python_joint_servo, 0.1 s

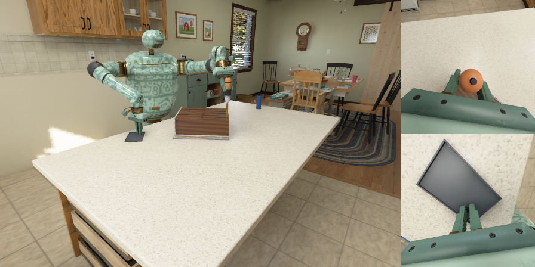R joints 111 28 -125 90 -101 69 87, 543 -170 777, 0 0 -100, -75 -66 0, 9. L joints 108 28 -75 50 95 -93 54, 765 296 1043, 53 5 -85, 8 -100 -1, 35. Torso joints 229. Base. Camera 1854 -268 1240, -88 33 -35, 35 94 0
right.servo_j([1.939, 0.482, -2.186, 1.574, -1.757, 1.205, 1.526])
right.gripper.move(0.009)
left.servo_j([1.887, 0.486, -1.301, 0.877, 1.664, -1.623, 0.937])
left.gripper.move(0.035)
torso.move(0.229)
base.move(0.000, 0.000, 0.000)

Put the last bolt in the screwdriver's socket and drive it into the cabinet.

right.servo_j([1.935, 0.475, -2.185, 1.585, -1.764, 1.201, 1.549])
left.servo_j([1.879, 0.482, -1.301, 0.865, 1.664, -1.615, 0.928])
left.gripper.move(0.000)
